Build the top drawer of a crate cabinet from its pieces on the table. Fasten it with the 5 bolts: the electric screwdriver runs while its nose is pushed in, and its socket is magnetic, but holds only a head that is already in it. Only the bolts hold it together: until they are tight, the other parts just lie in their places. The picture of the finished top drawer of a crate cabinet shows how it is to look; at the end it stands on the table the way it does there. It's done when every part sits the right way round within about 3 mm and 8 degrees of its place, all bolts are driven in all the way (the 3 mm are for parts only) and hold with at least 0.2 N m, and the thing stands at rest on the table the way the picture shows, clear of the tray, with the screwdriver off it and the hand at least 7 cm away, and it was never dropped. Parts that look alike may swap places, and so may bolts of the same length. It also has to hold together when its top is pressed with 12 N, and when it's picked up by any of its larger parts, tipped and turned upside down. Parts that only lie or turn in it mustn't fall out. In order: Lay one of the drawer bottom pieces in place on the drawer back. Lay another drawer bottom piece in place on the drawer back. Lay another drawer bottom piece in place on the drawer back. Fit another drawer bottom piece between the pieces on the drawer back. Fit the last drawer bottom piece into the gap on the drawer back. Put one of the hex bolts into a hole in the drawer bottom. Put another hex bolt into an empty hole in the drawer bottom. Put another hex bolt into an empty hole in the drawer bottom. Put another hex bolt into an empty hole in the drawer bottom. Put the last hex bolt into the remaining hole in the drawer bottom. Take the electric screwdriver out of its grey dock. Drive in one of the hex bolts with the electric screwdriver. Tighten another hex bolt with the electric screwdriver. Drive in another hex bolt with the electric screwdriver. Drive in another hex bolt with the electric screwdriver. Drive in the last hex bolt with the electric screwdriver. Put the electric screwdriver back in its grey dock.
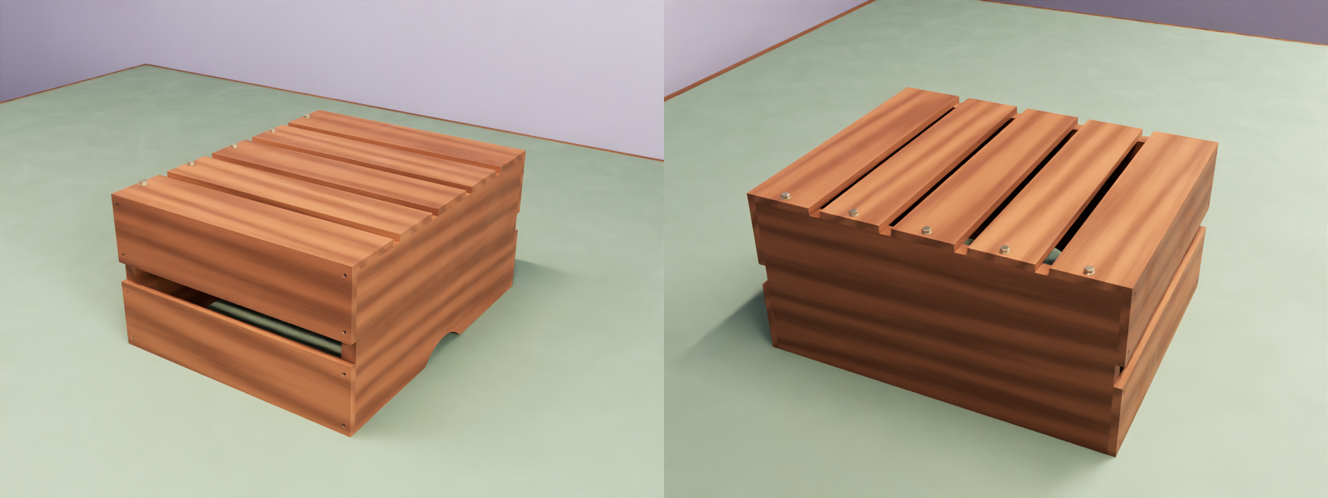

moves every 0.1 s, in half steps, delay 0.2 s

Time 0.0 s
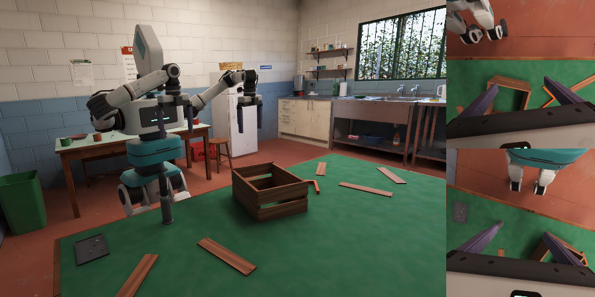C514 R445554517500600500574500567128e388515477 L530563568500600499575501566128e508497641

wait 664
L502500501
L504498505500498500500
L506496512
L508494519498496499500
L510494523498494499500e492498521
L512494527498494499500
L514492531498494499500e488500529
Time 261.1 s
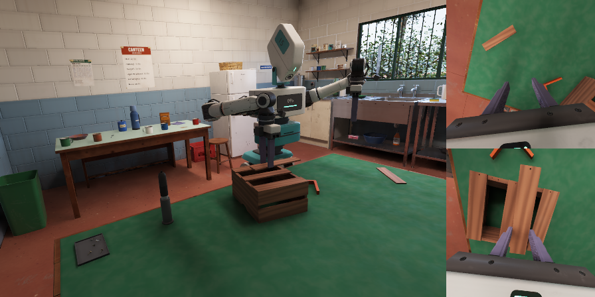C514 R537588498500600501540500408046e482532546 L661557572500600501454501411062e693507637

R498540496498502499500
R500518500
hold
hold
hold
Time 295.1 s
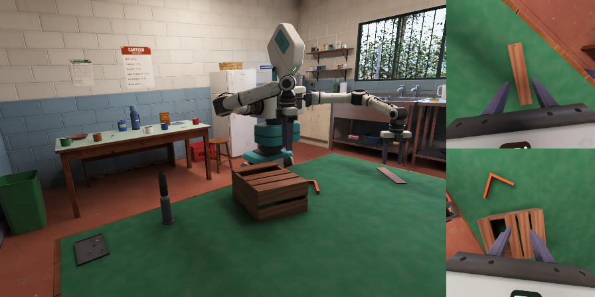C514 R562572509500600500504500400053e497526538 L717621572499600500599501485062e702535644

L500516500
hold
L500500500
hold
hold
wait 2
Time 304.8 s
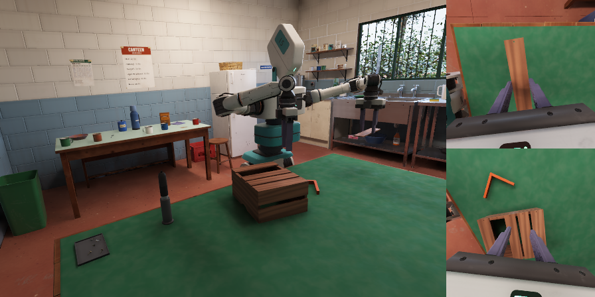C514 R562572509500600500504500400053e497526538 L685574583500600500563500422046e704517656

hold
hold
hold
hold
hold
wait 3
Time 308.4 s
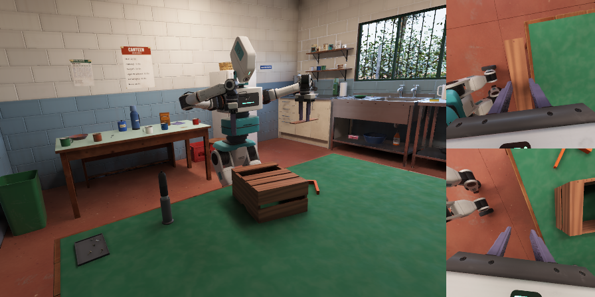C514 R508572594500600500505500400053e443526623 L628572670500600501554501416046e649516741

B450500500
B455500500
B462500500
B469500500
B476500500
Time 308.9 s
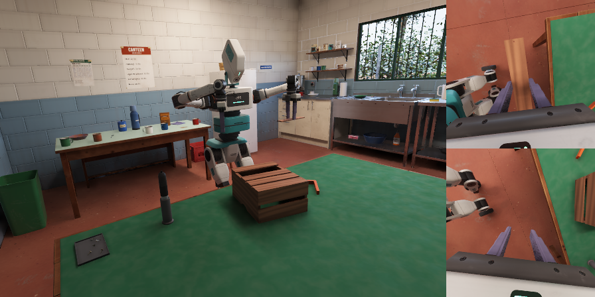C514 R491572621500600500505500400053e427526648 L611572697500600501554501416046e634516766

B483500500
B491500500
B497500498
R496502499 L499502494500502500500 B500500493
R484500501500502500500 L494500488500504500500 B500500486
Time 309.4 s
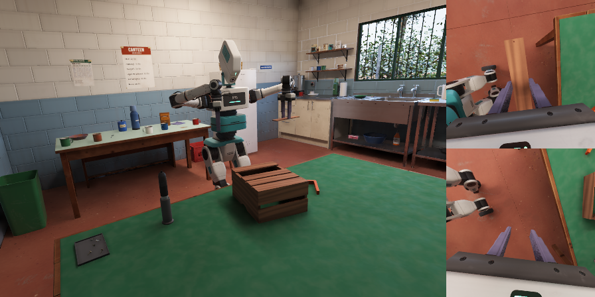C514 R485572629500600500505500400053e420526658 L606571705500600500554501416046e627516776

R475500504500506500500 L486498482500506500500 B500500478
R469500504500508500500 L482498477500506500500 B500500470
R468500503500506500500 L482500474500506500500 B500500463
R466500505500506500500 L481500476500506500500 B500500456
R467500508500506500500 L480500477500506500500e488492479 B501500449
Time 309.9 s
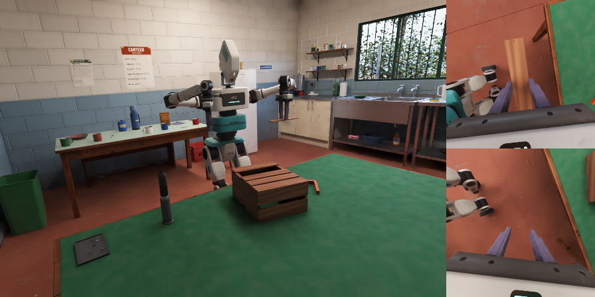C514 R469572631500600500492500400053e410527666 L597572692499600501543501410046e626515764

R468498509500506500500 L480500480498506499500 B501500443
R473500510500506500500 L482500481498506499500 B501500438
R474500511502506501500 L482500484499506502500 B500500433
R477500510502506501500 L482500487499506502500 B500500428
R482500511500504500500 L483500490 B501500424
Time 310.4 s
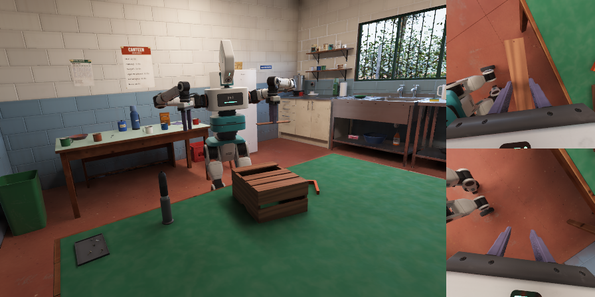C514 R432572643500600500466500406053e385528690 L573572668500600501517501402046e618514732

R484500511500504500500 L484498491498504499500 B501500422
R487500508 L488498493 B501500420
R491500508500502500500 L491500498500502500500 B501500418
R494500508 L493500500 B501500417
R496500505 L494500498 B501500417
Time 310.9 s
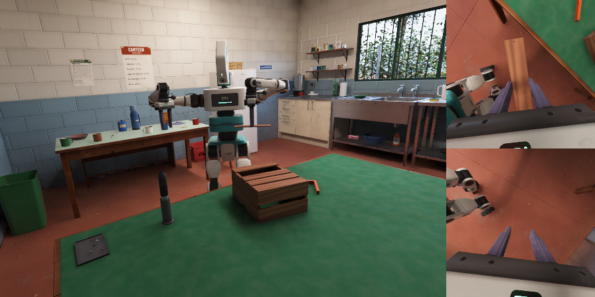C514 R394572671500600500437500422053e364529730 L535572648500600501484501401046e597514696

B501500418
R501500498 L503500500 B501500420
R504500495 L507500500 B501500423
R503500492 L509500502 B501500426
R504500491500498500500 L510500500500498500500 B501500429
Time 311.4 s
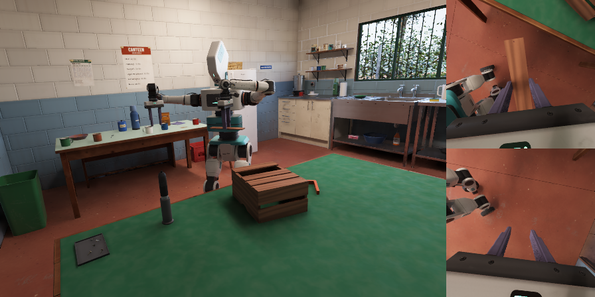C514 R370572704500600500418500443053e358529774 L498572642500600501457501410046e568514667

R505500486500496500500 L511498498500496500500 B501500433
R506500482 L515498496500496500500 B501500439
R507500480500496500500 L520500497500496500500 B501500445
R507500478500494500500 L524500495500496500500 B500500451
R506498475500494500500 L522500494500494500500 B500500457
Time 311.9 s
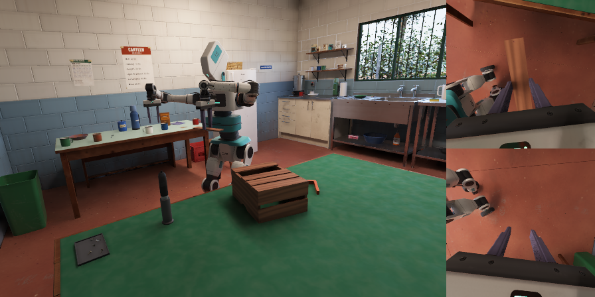C514 R357572738500600500406500466053e363528806 L465572645500600501435501424046e541514652

R506498472502494501500 L523500492500494500500 B500500464
R504500471502494501500 L526500492500494500500e527496500 B501500472
R504502468500494500500 L530500490500494500500 B501500480
R505500466500494500500 L529500492502494501500 B500500487
R506500465500494500500 L530500490500492500500
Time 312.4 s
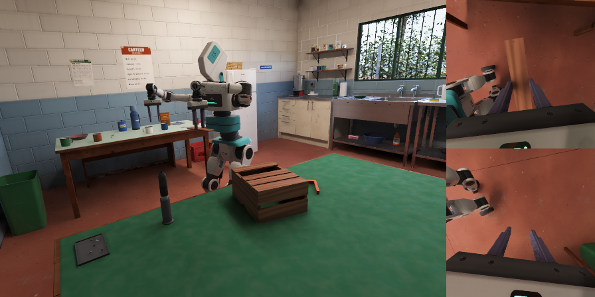C514 R355572750500600500403500474053e368528819 L454572648500600501429501430046e529514645

R507500468500494500500 L529500492500494500500
R505500474500494500500 L523500492500496500500
R502500484 L512500497501496498500
L504498498
R501500498 L501500498
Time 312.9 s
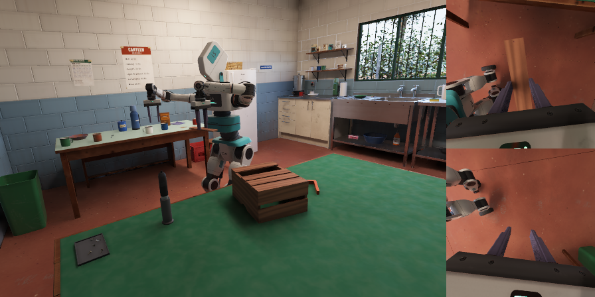C514 R356572744500600500405500470053e368527814 L460572647500600501432501427046e534515644

hold
hold
hold
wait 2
B502500502
R501500496 L504500498 B507500506
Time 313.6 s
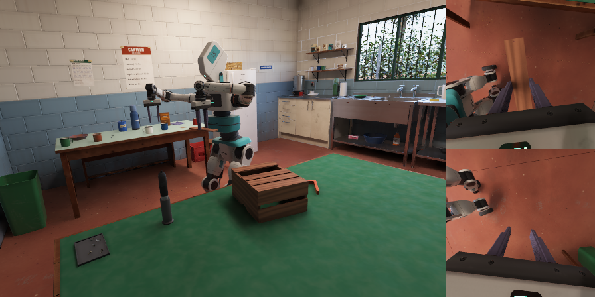C514 R356572744500600500404500470053e367527814 L460572647501600501432501427046e534516644

R502500487500498500500 L511500496500498500500 B513500511
R503502480500496500500 L515502494500496500500 B520500516
R502502477500496500500 L518500493500496500500 B526501522
R502500477500496500500 L519500494501496498500 B532501527
R505500476500494500500 L519500494501494498500 B537501531
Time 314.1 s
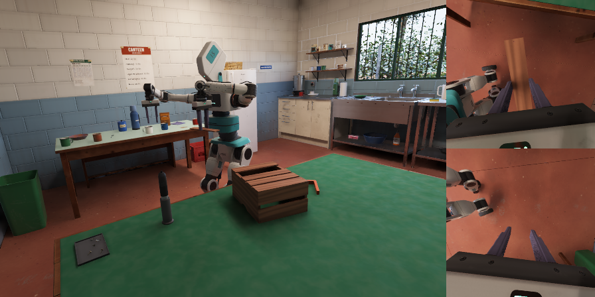C514 R354572733500600500406500466053e362526804 L462572641500600501436501424046e537516642

R506500479500494500500 L518500496 B542501536
R506502479500496500500 L517500498500496500500 B547502540
R507500480500496500500 L517500498500496500500 B552502544
R506500482 L516502499500496500500 B556502548
R505500484502496501500 L513500500500496500500 B560503551
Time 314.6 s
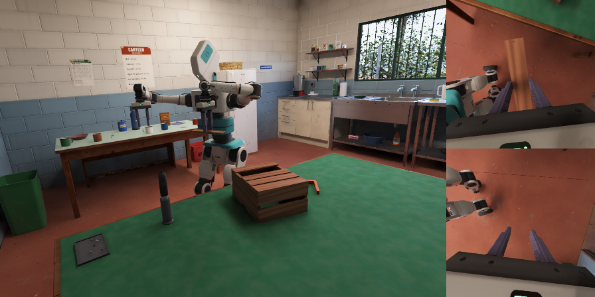C514 R348572694500600500413500451053e346526765 L470572621501600501449501414046e544517632

R505500486 L513500500 B563503554
R507500488500498500500 L513502500502498501500 B566504556
R506500489500498500500 L512500501502496501500 B569504558
R506500492 L509500502 B571504560
R506500492500498500500 L506500502 B572504561
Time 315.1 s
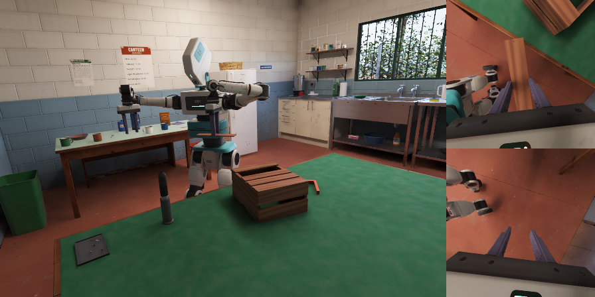C514 R348572636500600500426500432053e331525705 L484572593500600501470501405046e553518619

R504500495 L506500502 B572504561
R504500498 B572504562
L502500501501498498500 B572504562
B571504561
L500500500500500500500 B570504559
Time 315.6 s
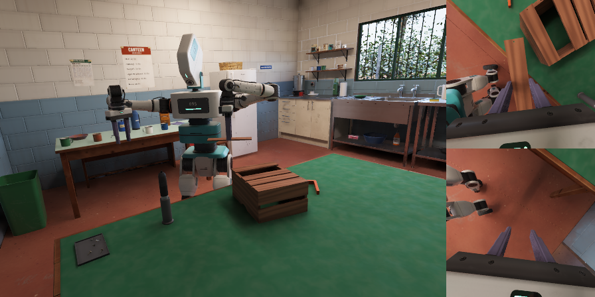C514 R361572572500600501445501416053e328525635 L503572564499600501494501400046e564518606

R498500503 L498500499 B568504558
R495498504 L497500498500502500500 B566503556
R494498505 L495500496 B562503553
R491500506498502499500 L494500495500502500500 B559503550
R491500506 L494500495 B555502547
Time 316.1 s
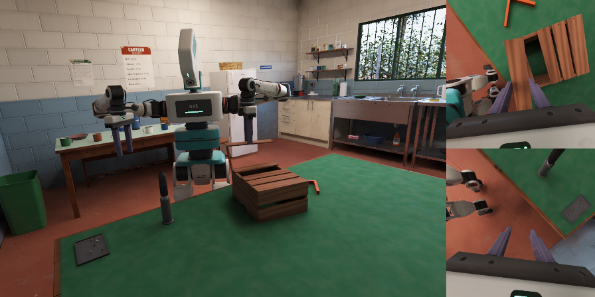C514 R386572516500600501465501406053e340525570 L526572540499600502517502401046e576518594

R491498506499504502500 L492498494498504499500 B551502543
R487500508 L489498492 B546502539
R484500508500504500500 L490498490500504500500 B541501535
R484498508 L490500490 B536501531
R482498507500504500500 L488500489500504500500 B530501526
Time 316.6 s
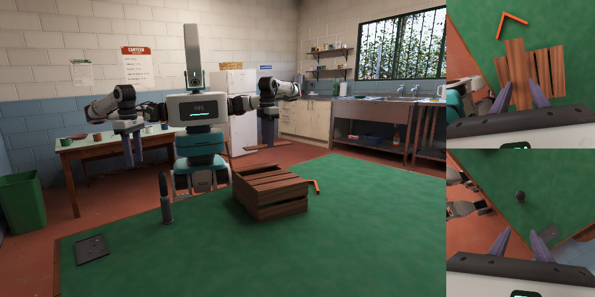C514 R410572479499600500480500402053e356526525 L545572523500600501531501405046e586517585

R481500508500504500500 L488500489498504499500 B524500520
R478500509498504499500 L487498488498504499500 B518500515
R477500508498504499500 L484498485500506500500 B512500510
R478498506500506500500 L485500486500506500500 B506500505
R480498507 L487500488500504500500e491492488
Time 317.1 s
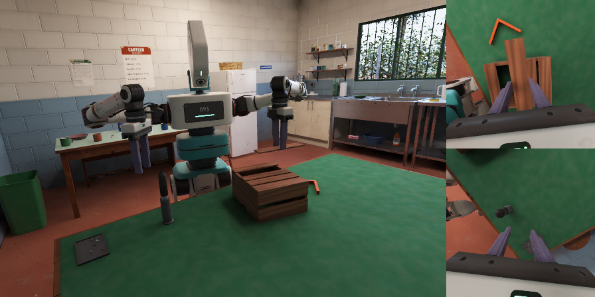C514 R422572462500600500485500401053e365526504 L555572513500600501537501407046e591517578

R481498508500504500500 L488498489
R486500505 L493498492499502502500
R494500501 L496500495
hold
hold
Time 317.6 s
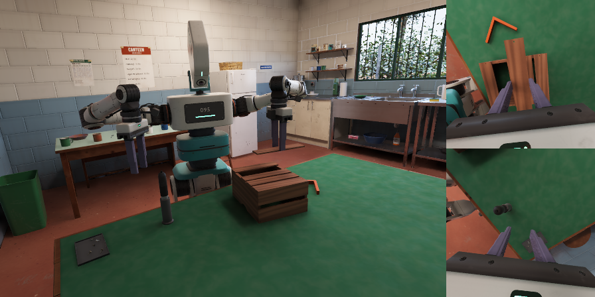C514 R419572462500600500482500402053e362527504 L553572509499600501534501406046e589516574

hold
hold
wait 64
L494504505
L478514519
L463526532
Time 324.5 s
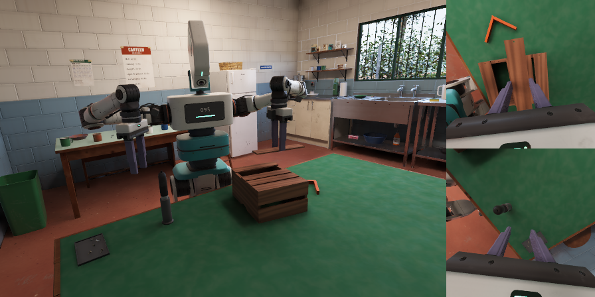C514 R419572462500600500482500402053e362527504 L553572509499600501534501406046e589516574

L451538546
L445548554
L447558550
L456564542e503516500
L472572527
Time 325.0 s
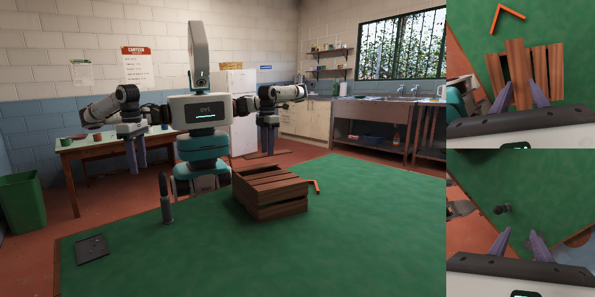C514 R419572462500600500482500402053e362527504 L541582520499600500534500406046e591519576

L486566515500500500500
L495548506
L499528502
L498512499
hold
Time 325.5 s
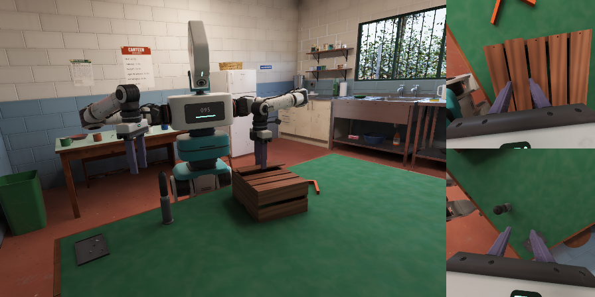C514 R419572462500600500482500402053e362528504 L536598525499600501534501406046e592524575

hold
hold
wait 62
L500504500
L500510500
L497512500
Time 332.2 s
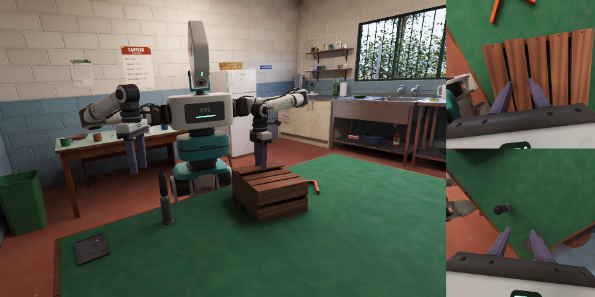C514 R419572462500600500482500402053e362528504 L536599525499600501534501406046e592525575

L497510500
L500508500
L500504500
hold
hold
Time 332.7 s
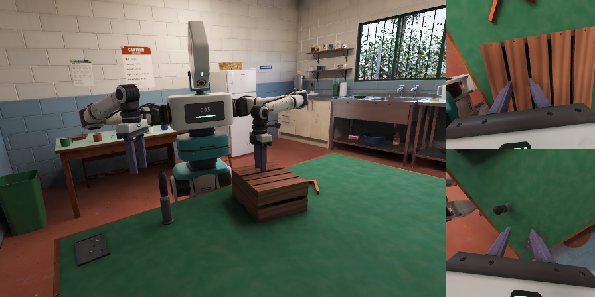C514 R419572462500600500482500402053e362528504 L535601525499600501534501406046e592526574

hold
hold
hold
hold
hold
hold
hold
hold
hold
hold
hold
hold
hold
hold
hold
hold
hold
hold
hold
hold
hold
hold
hold
hold
hold
hold
hold
hold
hold
hold
hold
hold
hold
hold
hold
hold
hold
hold
hold
hold
hold
hold
hold
hold
hold
hold
L500500500500500500515
L500500500500500500507
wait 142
R498502499500496500496 L500494500
R492506494500484500500 L500474500
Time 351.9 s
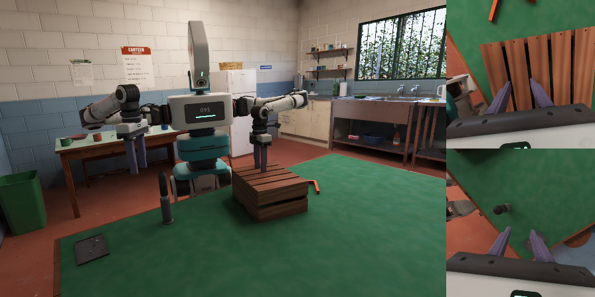C514 R419572462500600500482500402053e362528504 L535601525499600501534501406053e592526574

R484512488500470500489 L503450500
R466526479497456500500 L517430500500506500500e502468517
R448540469497444500484 L535420504500512500500
R438550463499440502500 L558428503500516500500
R433556460499440502495 L579444502500518500500
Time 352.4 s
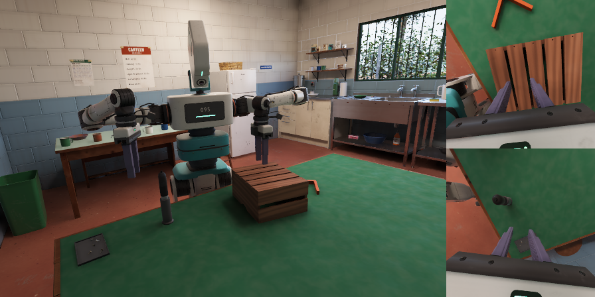C514 R413576458500600499509499400036e360529505 L538589525499600500531501405053e592522576

R432560457498440503500 L593458502500518500500
R432564457498442503496 L596468505501518498500
R433568460499444502500 L598476506501518498500
R434570461497444500500 L599480504501518498500e507504540
R440572463496444502500 L599486504501518498500
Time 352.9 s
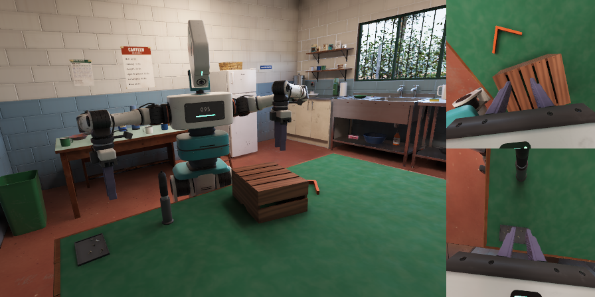C514 R395592446499600498560499420028e355534509 L561576526499600500515501401053e597521590

R445576464496446505500 L599488504501516498500
R450584467498448503500 L602492504500516497500
R458590473498450503503 L602494504498518499500
R472590481498460503500 L601494505498520499500
R487584488499472502500 L595496503500522497500e499496504
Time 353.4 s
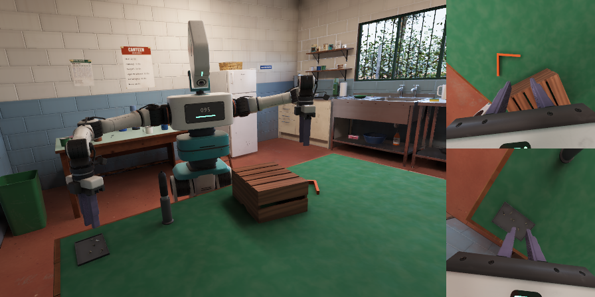C514 R379614437499600496592500460028e355540510 L588572528499600501498501400053e598524599

R496562495497486500500e509512494 L570498503501520498500
R500538497497496500495 L543498500500514497500e500498497
R500516500e501502498 L518500499
L506502499
hold
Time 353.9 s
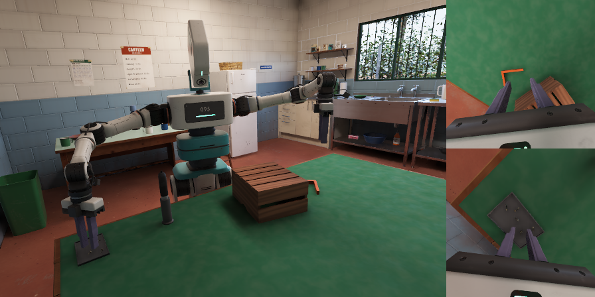C514 R376631434498600495597500477031e358546508 L607572529499600501482501402053e598523600

hold
hold
L500500500500502500500
hold
L500500500500500500500
hold
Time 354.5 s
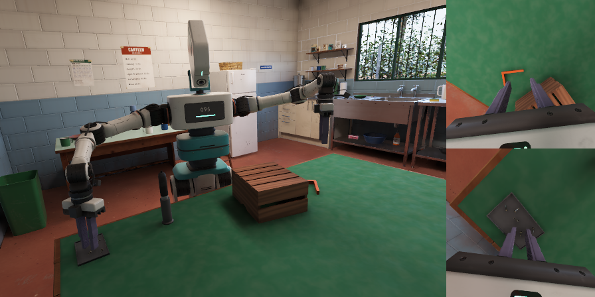C514 R377631434498600495597500476026e358546508 L607572529500600501482501402053e598524600

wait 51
R500500500500500500495
R500502500500498500500
R501506498500496500488
R503510500500494500500
R503514500500494500500
R503514500
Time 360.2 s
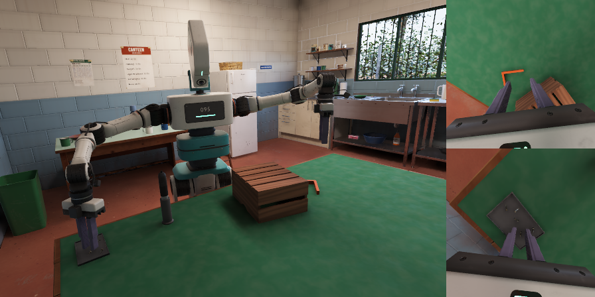C514 R377631434499600495598500478014e358546508 L607571529500600501482501402053e598524600

R500512500500498500500
R500510500
R500506500
hold
R500502500500500500486
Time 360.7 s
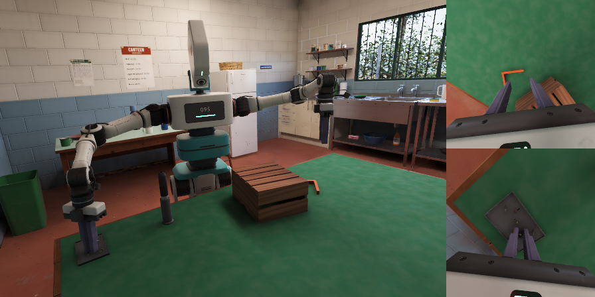C514 R377635434499600495598500481014e358547508 L607572529500600501482501402053e598524600

hold
hold
hold
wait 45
R500490500
R500468500
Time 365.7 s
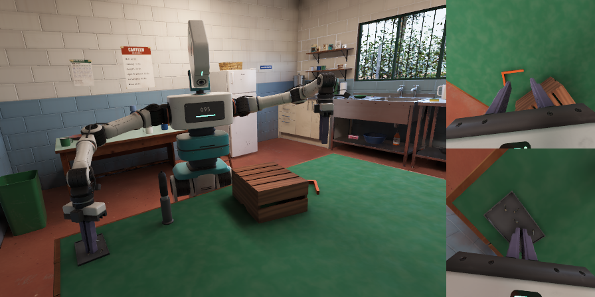C514 R377635434499600495598500481006e359547508 L607572529500600501482501402053e598524600

R510442490500504497500
R532424477500510490500 L500500500
R554420468499516484500
R572424471498520483500
R583432480498520483500
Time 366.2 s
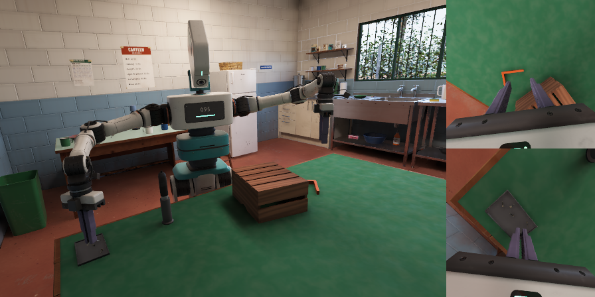C514 R382621431503600494597495476006e359544507 L607571529500600501482501402053e598524600

R593440489499520482500
R597448497502520481500
R599452501502518481500
R601456505502518481500
R604458508502518481500e516488489
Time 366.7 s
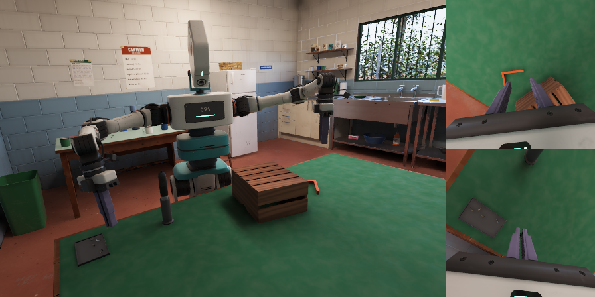C514 R406605427518598491588480458006e364540503 L607572529500600501482501402053e598523600

R606460512503518480500
R605464513504518481500
R604466515504518481500
R602468517504518481500
R603470519504516481500
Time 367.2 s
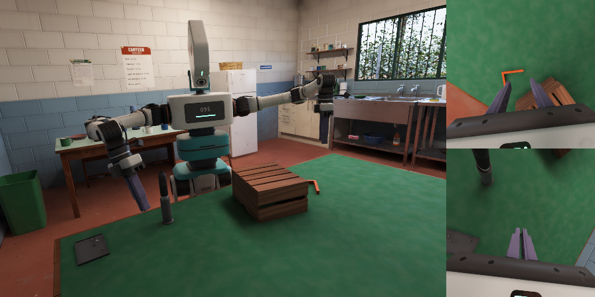C514 R434594431533594490575467443006e369538499 L607572529500600501482501402053e598524600

R604472521504516481500
R603476522506516482500
R602478524506516482500e528496486
R602478527506516482500
R603478529507516480500
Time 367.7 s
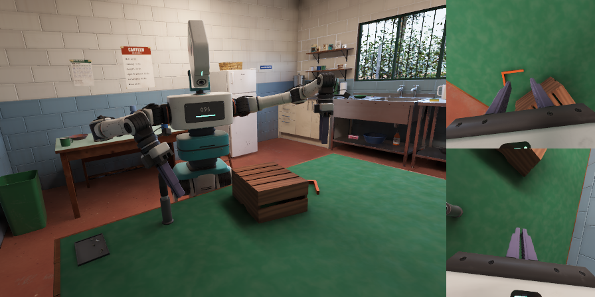C514 R463586436547588488559459430006e376538496 L607572529500600501482501402053e598524600

R603478529507516480500
R602482531507514480500
R603482532507514480500
R605484533509514482500
R604484535510514480500
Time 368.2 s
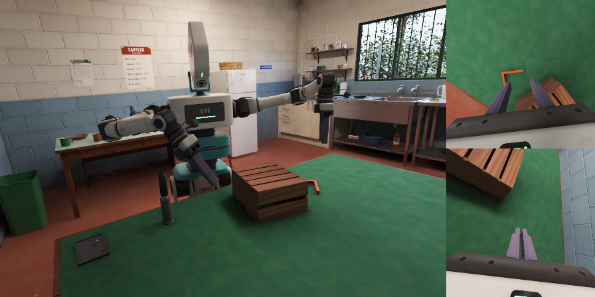C514 R491581445559579485540455420006e386538492 L607571528500600501482501402053e598525600

R602484537510514480500
R602484537510514480500
R602488537510514480500
R601492538511514478500
R599494541511512478500
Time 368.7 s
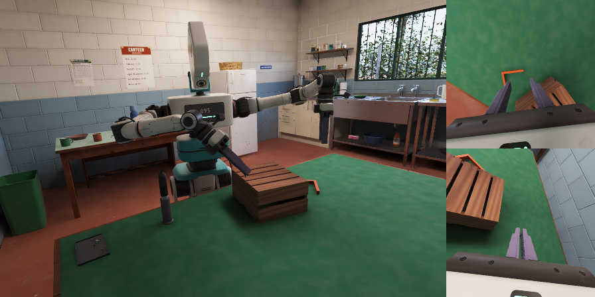C514 R520576455570569484521458412006e400540489 L607572529500600501482501402053e598525600

R598496543514512478500
R596496545514512478500
R597500547514512478500
R596504549515512476500
R590510553515512476500
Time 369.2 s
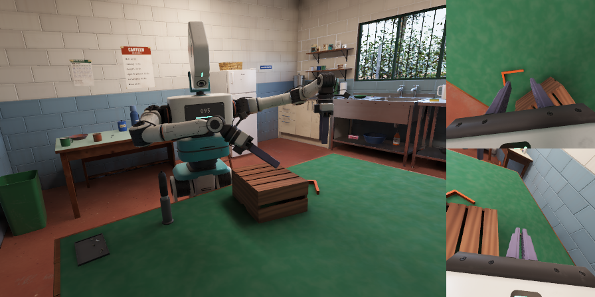C514 R544575465580558483504467406006e417545489 L607572528500600501482501402053e598525600

R585514556516512475500
R582522561518512473500
R572534564520510473500
R554548565519510474500
R530562560517508478500
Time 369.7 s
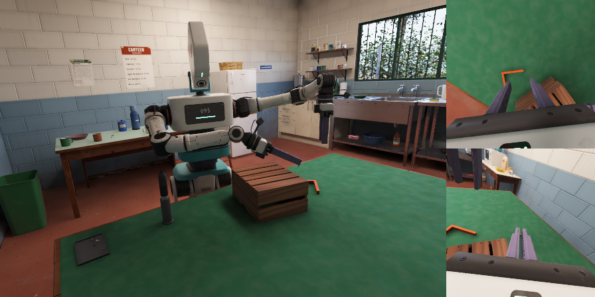C514 R571579483590539482487485402006e434557496 L607572529500600501482501402053e598525600

R514562545513506482500
R504552521507502490500
R501534506e497516518
hold
R500504500
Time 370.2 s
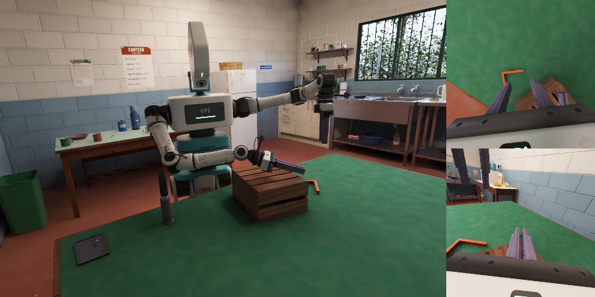C514 R577594494594527482481500402006e439580509 L607571528500600501482501402053e598525600

hold
hold
hold
hold
hold
hold
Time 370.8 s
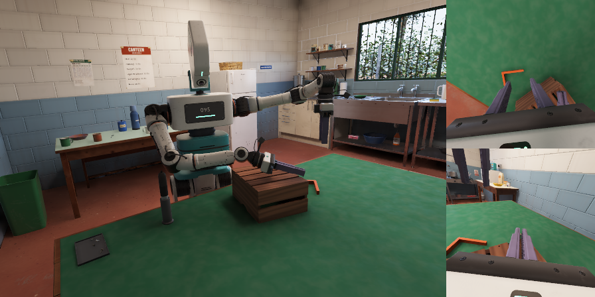C514 R577595494594528482481500402006e439580510 L607572529500600501482501402053e598524600

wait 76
R500504500
R500506503
R500506503
R502504501
R500504500
R500506500
R500504500
